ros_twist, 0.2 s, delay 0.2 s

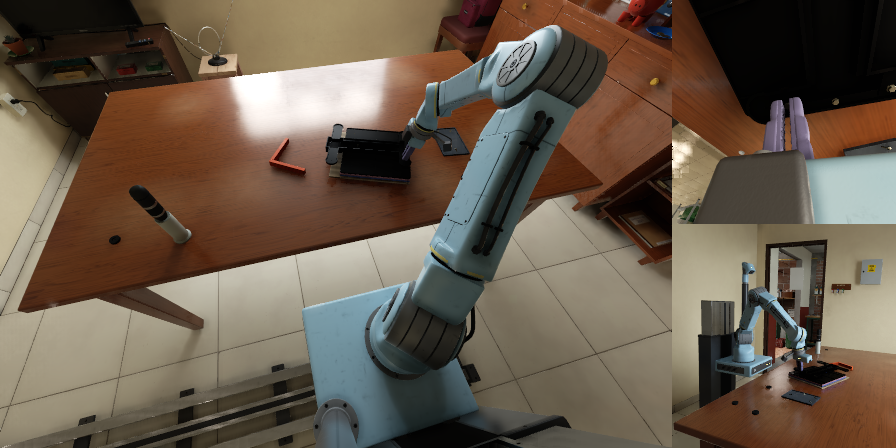R 557 -202 65, 6 20 -98, 93 -36 -2, 6. Base. Camera 7 168 630, 52 -13 -84, -24 -97 0

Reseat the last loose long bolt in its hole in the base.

twist: {linear: {x: 0.001, y: 0.004, z: -0.004}, angular: {x: 0.00, y: 0.00, z: 0.00}}
gripper: {position: 0.005}
cmd_vel: {linear: {x: 0.000, y: 0.000}, angular: {z: 0.00}}
